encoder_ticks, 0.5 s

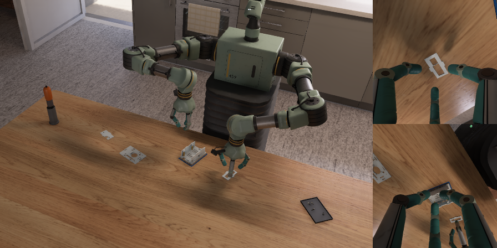R joints 94 42 -90 125 -121 110 120, 399 -166 140, 0 0 -100, -31 95 0, 24, tips 0 -20 147, 17 10 147, -17 10 147. L joints 95 24 -111 103 -114 84 -57, 473 92 40, 0 0 -100, -35 -94 0, 58, tips 0 37 139, 32 -19 139, -32 -19 139. Torso joints 286. Base. Camera 1614 310 1158, -74 -28 -61, -39 92 4
3123,2526,1024,3471,666,3303,3413,24,0,-20,147,17,10,147,-17,10,147,3130,2326,787,3222,751,3002,1397,58,0,37,139,32,-19,139,-32,-19,139,286,0,0,2048

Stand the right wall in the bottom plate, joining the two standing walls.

3123,2526,1024,3471,667,3303,3412,23,0,-20,147,18,10,147,-17,10,147,3097,2323,776,3210,728,2978,1409,58,0,37,139,32,-18,139,-32,-19,139,286,0,0,2048
